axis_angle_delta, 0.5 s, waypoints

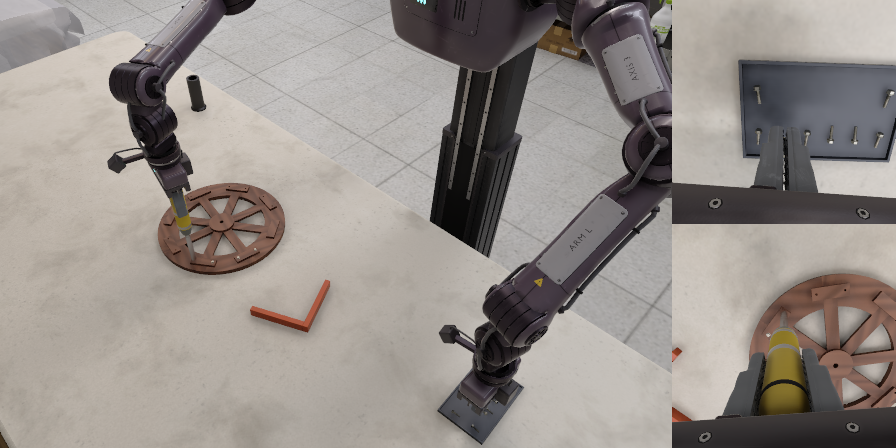R 586 -278 947, -1 0 -100, -24 -97 0, 29. L 432 399 800, 0 1 -100, -100 0 0, 2. Base. Camera 950 569 1739, -50 -51 -70, -71 70 -1

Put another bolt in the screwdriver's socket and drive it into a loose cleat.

right position: -0.1 0.0 -0.6; rotation: -0.17 -0.98 -0.07 0.4; gripper: 0.0
left position: 0.0 0.0 0.0; rotation: 0.64 -0.75 0.18 0.1; gripper: 0.0
base: 0.0 0.0 0.0
